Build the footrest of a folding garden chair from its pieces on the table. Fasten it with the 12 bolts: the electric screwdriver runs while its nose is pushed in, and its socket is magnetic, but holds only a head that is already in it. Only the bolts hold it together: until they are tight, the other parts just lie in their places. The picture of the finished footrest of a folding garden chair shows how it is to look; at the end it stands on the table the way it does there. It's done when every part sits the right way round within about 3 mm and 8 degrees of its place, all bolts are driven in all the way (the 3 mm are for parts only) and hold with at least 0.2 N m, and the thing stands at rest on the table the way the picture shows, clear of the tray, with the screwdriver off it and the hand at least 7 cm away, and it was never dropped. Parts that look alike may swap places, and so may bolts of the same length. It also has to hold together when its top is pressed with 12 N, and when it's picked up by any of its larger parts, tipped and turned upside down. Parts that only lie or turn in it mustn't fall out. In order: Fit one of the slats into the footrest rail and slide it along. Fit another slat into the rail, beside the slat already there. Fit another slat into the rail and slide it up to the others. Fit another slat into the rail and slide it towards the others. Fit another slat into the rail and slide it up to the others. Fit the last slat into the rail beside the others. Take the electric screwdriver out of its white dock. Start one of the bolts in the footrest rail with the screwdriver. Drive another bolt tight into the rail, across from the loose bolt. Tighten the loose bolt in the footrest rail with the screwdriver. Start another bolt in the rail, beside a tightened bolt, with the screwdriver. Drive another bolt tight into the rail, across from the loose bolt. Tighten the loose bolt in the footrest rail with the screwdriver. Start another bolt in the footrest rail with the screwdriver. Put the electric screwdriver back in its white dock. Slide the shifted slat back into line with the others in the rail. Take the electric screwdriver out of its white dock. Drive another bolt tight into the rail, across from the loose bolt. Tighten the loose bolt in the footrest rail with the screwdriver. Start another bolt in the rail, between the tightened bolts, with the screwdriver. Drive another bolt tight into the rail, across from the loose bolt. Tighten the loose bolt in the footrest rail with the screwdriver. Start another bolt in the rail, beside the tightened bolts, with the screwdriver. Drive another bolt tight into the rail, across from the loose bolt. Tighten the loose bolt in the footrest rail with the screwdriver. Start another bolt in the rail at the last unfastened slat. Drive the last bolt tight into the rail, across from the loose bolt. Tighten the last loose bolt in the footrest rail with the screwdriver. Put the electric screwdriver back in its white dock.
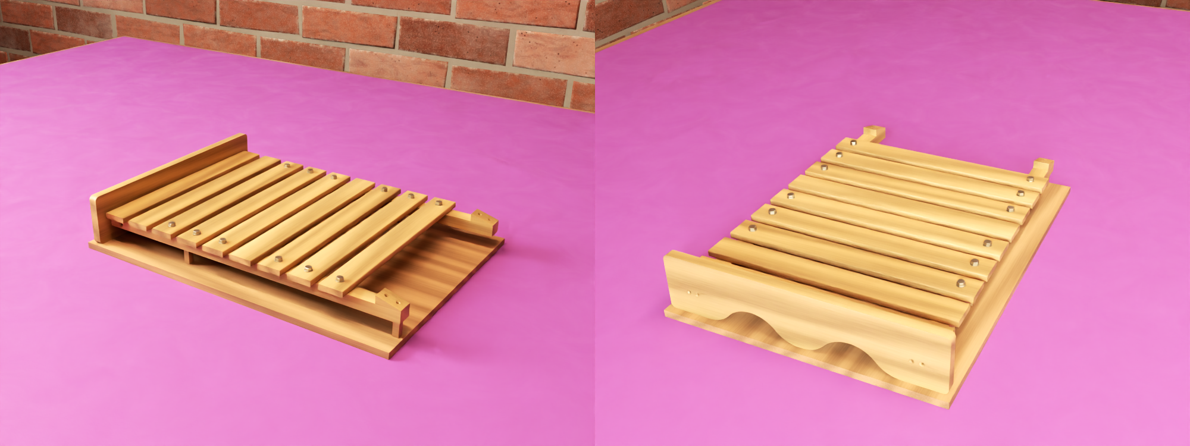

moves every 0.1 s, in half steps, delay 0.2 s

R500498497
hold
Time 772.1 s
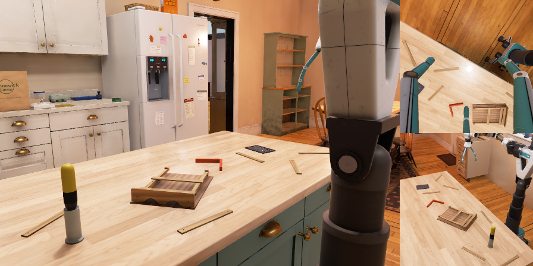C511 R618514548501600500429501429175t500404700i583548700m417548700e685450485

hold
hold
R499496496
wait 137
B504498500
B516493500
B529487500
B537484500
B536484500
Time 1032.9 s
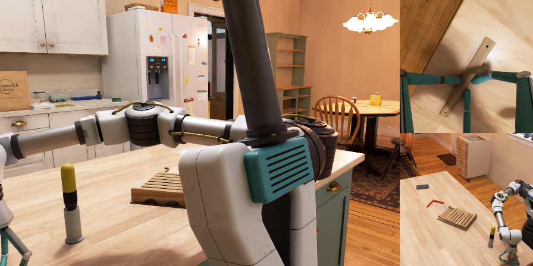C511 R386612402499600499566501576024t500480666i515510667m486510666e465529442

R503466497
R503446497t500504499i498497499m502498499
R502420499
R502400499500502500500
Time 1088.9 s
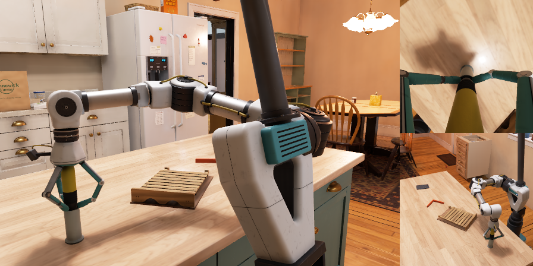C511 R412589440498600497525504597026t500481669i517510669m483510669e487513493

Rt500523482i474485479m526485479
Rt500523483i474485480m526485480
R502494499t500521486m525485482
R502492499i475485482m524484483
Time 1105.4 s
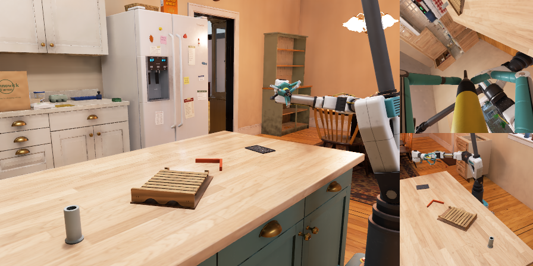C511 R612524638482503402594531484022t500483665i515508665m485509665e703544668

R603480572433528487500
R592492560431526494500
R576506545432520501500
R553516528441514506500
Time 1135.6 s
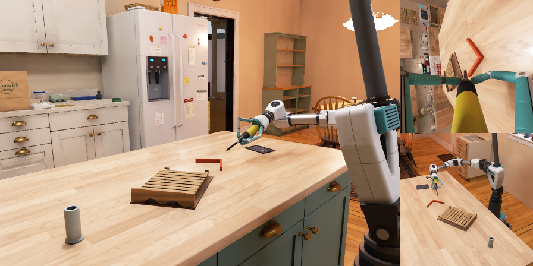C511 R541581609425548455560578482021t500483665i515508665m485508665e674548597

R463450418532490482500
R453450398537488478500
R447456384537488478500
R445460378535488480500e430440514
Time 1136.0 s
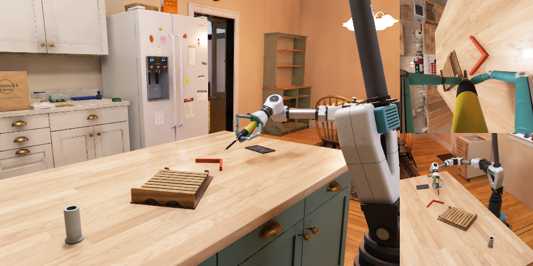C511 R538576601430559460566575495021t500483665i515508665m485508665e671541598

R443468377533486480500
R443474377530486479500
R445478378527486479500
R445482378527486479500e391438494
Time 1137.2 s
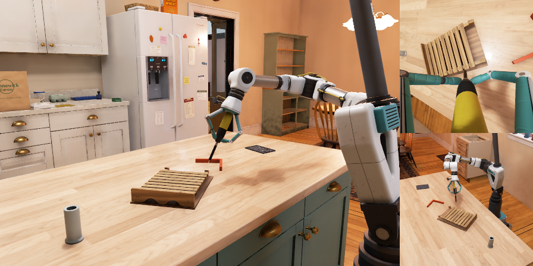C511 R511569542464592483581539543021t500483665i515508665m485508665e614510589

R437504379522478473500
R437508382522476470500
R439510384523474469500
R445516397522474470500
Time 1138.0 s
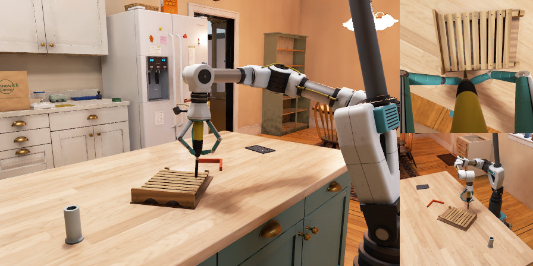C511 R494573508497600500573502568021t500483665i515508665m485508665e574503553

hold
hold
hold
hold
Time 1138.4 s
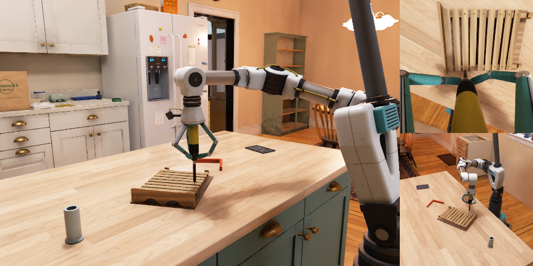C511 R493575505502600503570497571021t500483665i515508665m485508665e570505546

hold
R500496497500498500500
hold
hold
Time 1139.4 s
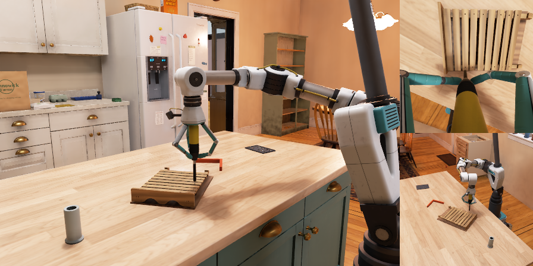C511 R493574506501600503570497572021t500483665i515508665m485508665e570505546

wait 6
R500498497
R499502498
R497504500
R496506501i479487484
R496506501
R497506500
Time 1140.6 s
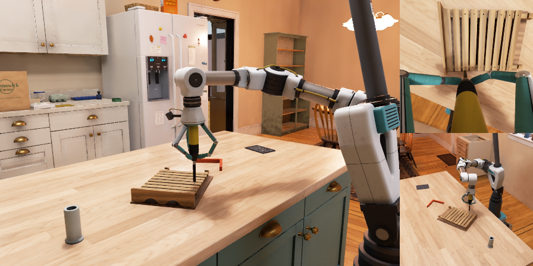C511 R493575506501600503570497572021t500483665i515508665m485508665e570505546

R497506500i479488484
R497506500
R497506500
R500506500
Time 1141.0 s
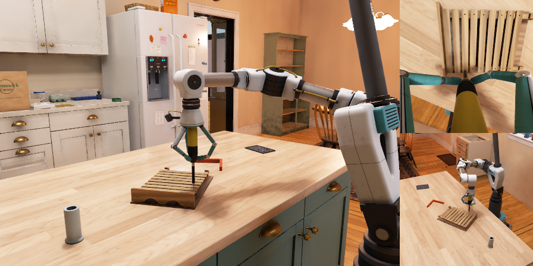C511 R492577506501600503570497572021t500483665i515508665m485508665e569506546

hold
R503500497
R502500499
hold
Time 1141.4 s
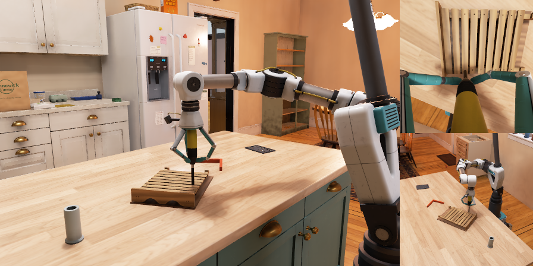C511 R491578506501600503570497572021t500483665i515508665m485508665e569507546

R502500499
R500500497
hold
R503500497
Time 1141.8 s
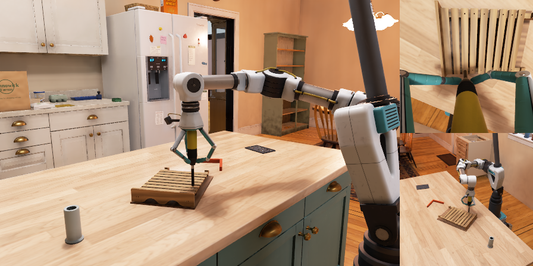C511 R491579506501600503570497572021t500483665i515508665m485508665e569507546

R503502497
R502496499
R502496499
hold
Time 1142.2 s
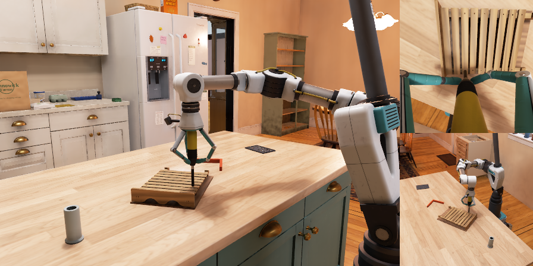C511 R491579506501600503570497572021t500483665i515508665m485508665e569507546

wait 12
R503496497
hold
R504498499
R504496499
R506496498
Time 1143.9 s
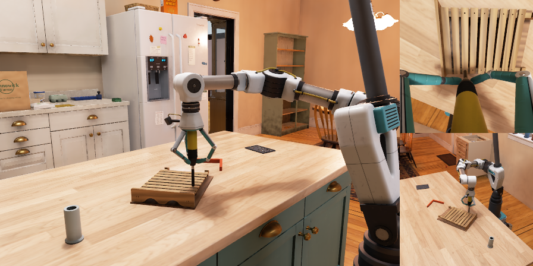C511 R492579506501600503570497572021t500483665i515508665m485508665e569507546

hold
R503498497
hold
hold
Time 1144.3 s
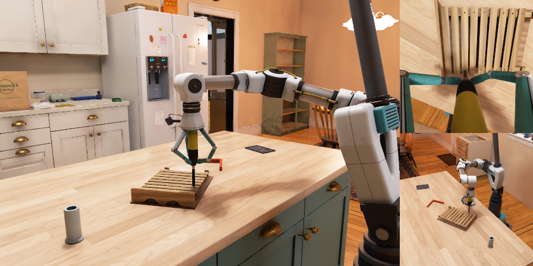C511 R492580506501600503570497572021t500483665i515508665m485508665e569507547

R499498498
hold
R499498498
hold
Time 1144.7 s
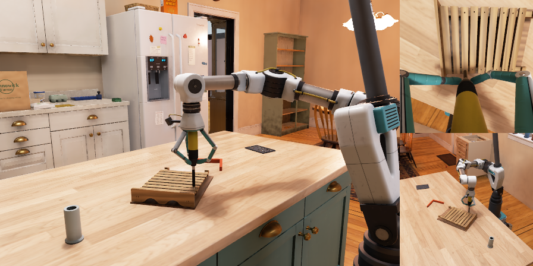C511 R492580506501600503570497572021t500483665i515508665m485508665e569508547

hold
hold
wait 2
Re494522502
hold
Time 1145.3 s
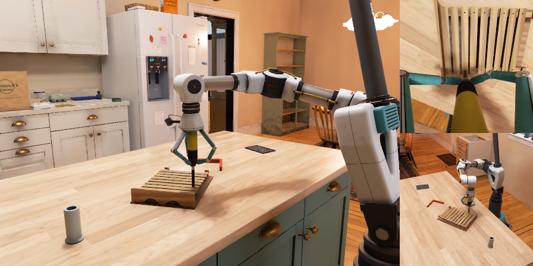C511 R492580506501600503570497572021t500483665i515508665m485508665e569508547

hold
hold
R502496496
R502498496
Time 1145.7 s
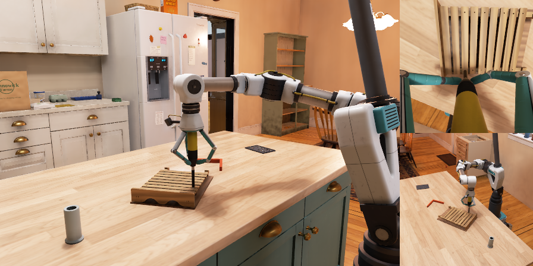C511 R492580506501600503570497572021t500483665i515508665m485508665e569510547

hold
R502500499
hold
Rt500521486
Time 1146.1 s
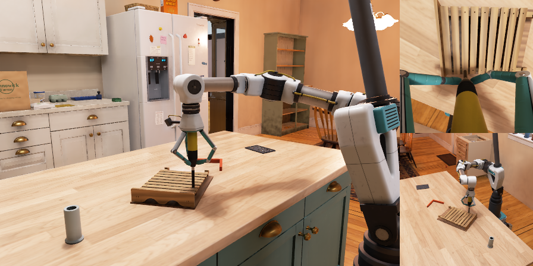C511 R492580506501600503570497572021t500483665i515508665m485508665e569510547

R502498499
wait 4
Rm526482480
hold
Re497514500
hold
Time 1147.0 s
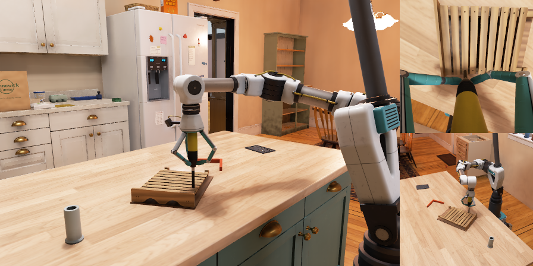C511 R492581506501600503570497572021t500483665i515508665m485508665e569510547

hold
R502498499
hold
hold
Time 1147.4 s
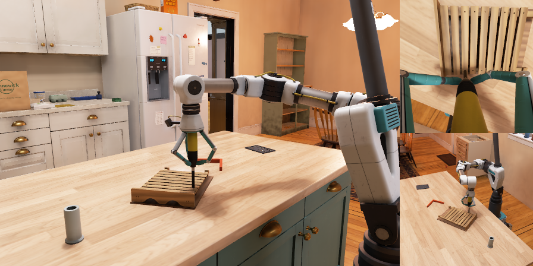C511 R492581506501600503570497572021t500483665i515508665m485508665e568512548

hold
hold
hold
Ri479489485
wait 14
R503500497
R503504497
R502506499
R502508499i479488485
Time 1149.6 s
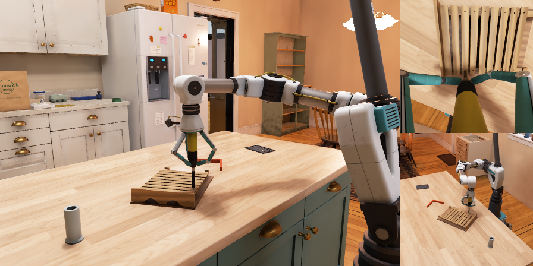C511 R492581506501600503570497572021t500483665i515508665m485508665e568512548

hold
hold
hold
hold
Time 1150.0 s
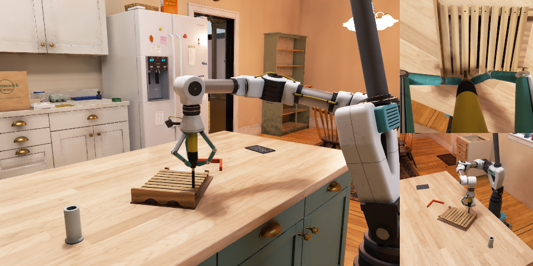C511 R492582506501600503570497572021t500483665i515508665m485508665e568512548

hold
R500506497
hold
hold
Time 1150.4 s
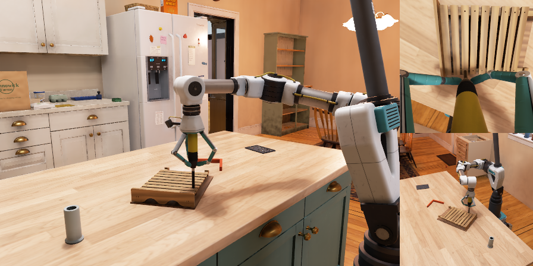C511 R492582506501600503570497572021t500483665i515508665m485508665e568512548

hold
hold
hold
hold
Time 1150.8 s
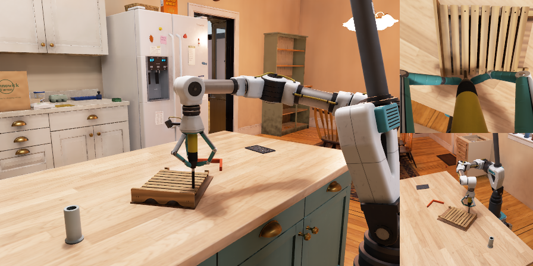C511 R492582506501600503570497572021t500483665i515508665m485508665e568512548

hold
hold
hold
Re497518503
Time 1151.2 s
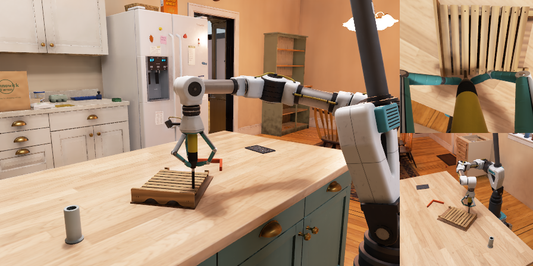C511 R492582506501600503570497572021t500483665i515508665m485508665e568512548

hold
R502500499
R502496499
R500494497
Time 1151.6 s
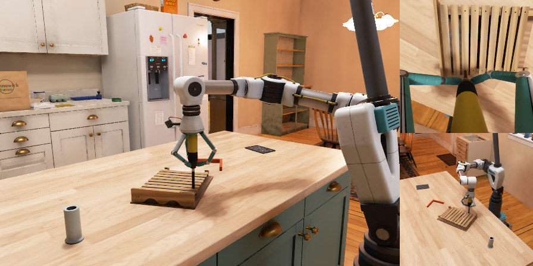C511 R492582506501600503570497572021t500483665i515508665m485508665e568514548

hold
hold
hold
Rm525482481
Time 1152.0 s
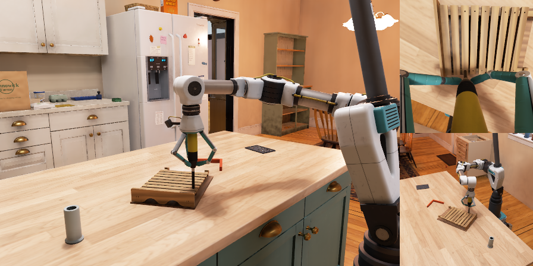C511 R492582506501600503570497572021t500483665i515508665m485508665e568514548

hold
hold
Rm526482480
R505498493505500503500
R508498488512500508500
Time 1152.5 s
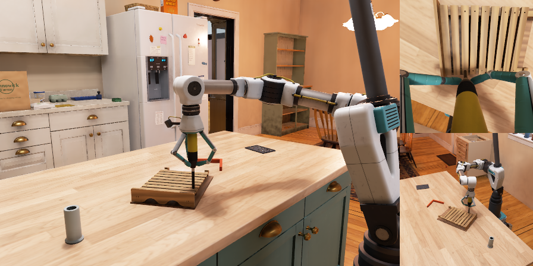C511 R492582506501600503570497572021t500483665i515508665m485508665e568514548

R511500482519500513500
R513500481522500516500
R514500480522500516500
R513502481522500516500
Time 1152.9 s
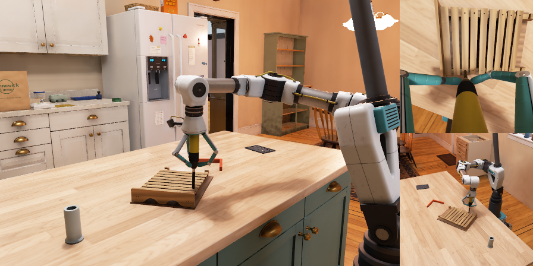C511 R493582505495599512570495571021t500483665i515508665m485508665e569510547

R513502481523500514500
R511502480523500514500
R511504480523500514500
R511506480522500516500
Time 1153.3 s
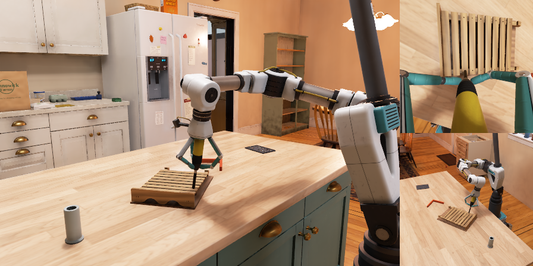C511 R494582503487596525571492570021t500483665i515508665m485508665e569506545

R511506482520500514500
R511506482520500514500
R508502485516500510500
R505496490
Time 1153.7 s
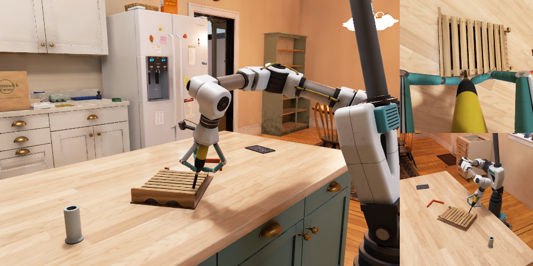C511 R495582501479591535571489569021t500483665i515508665m485508665e568503541

R506488492
R510482494
R518478493
R520476493
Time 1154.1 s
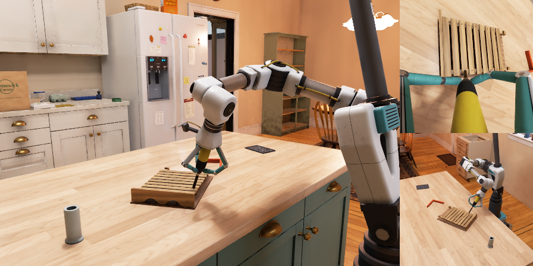C511 R496582500476588541572488569021t500483665i515508665m485508665e568500538

R516482494
R510488496
hold
hold
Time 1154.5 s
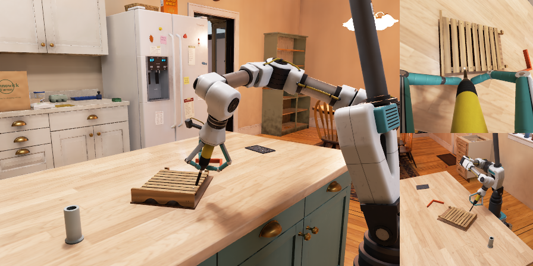C511 R498579499476588540572488569021t500483665i515508665m485508665e569498539

hold
hold
hold
hold
hold
hold
hold
hold
hold
hold
hold
hold
hold
hold
hold
hold
hold
Ri479488484
hold
Rt500521487
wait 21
R502488499
R502478499
R502468499
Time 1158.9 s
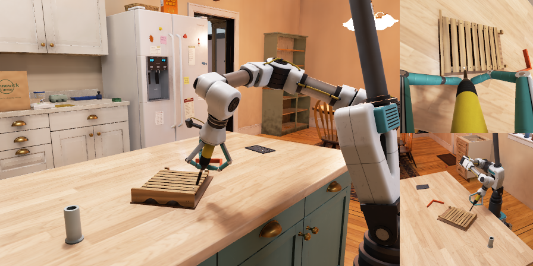C511 R499579499476588540572488569021t500483665i515508665m485508665e569498539

R502468499
R502474499
hold
R503490497
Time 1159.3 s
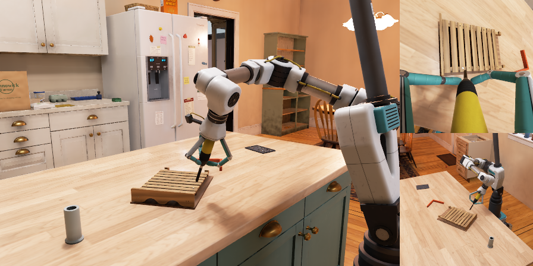C511 R499575499476588540572488569021t500483665i515508665m485508665e570496539

hold
hold
R502496499
hold
B500498500
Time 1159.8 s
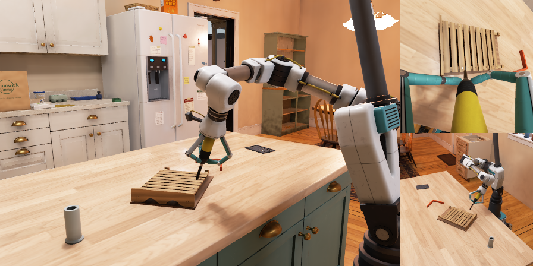C511 R499574499476588540572488569021t500483665i515508665m485508665e570496539

B502491500
B505480500
B507467500
B508456500
